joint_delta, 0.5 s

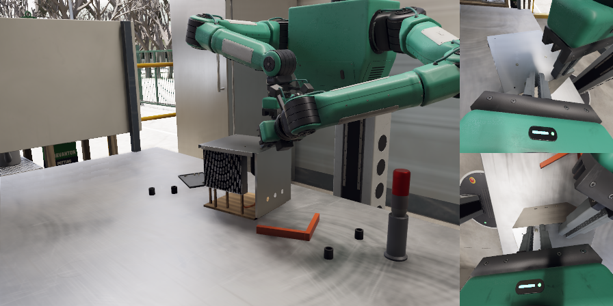R joints 93 2 -106 93 -87 74 -14, 495 112 198, 0 0 -100, 97 23 0, 14. L joints 69 46 -87 88 -40 65 88, 556 121 200, -32 -82 -47, -93 37 -1, 7. Torso joints 689. Camera 1343 864 438, -64 -73 -24, -75 67 -3

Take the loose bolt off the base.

R500499502495503502496500 L498497493498489495502501 T499
